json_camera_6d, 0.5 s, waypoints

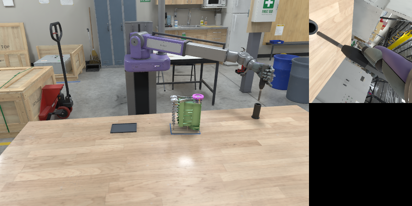R 627 -121 1211, -20 66 -72, 98 14 -14, 0, tips 65 96 79, 21 43 88, 5 34 80, -11 31 76, -28 39 73. Base. Camera 659, -1 -91 -42
{"arm": {"position": [0.627, -0.121, 1.211], "rotation": [-0.011, 0.736, 0.676, 0.981, 0.140, -0.137], "gripper": 0.000, "thumb": [0.065, 0.096, 0.079], "index": [0.021, 0.043, 0.088], "middle": [0.005, 0.034, 0.080], "ring": [-0.011, 0.031, 0.076], "little": [-0.028, 0.039, 0.073]}, "base": [0.000, 0.000, 0.000]}

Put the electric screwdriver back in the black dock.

{"arm": {"position": [0.630, -0.086, 1.223], "rotation": [-0.010, 0.733, 0.680, 0.981, 0.140, -0.137], "gripper": 0.000, "thumb": [0.064, 0.096, 0.079], "index": [0.021, 0.042, 0.083], "middle": [0.006, 0.033, 0.075], "ring": [-0.011, 0.031, 0.071], "little": [-0.028, 0.039, 0.071]}, "base": [0.000, 0.000, 0.000]}
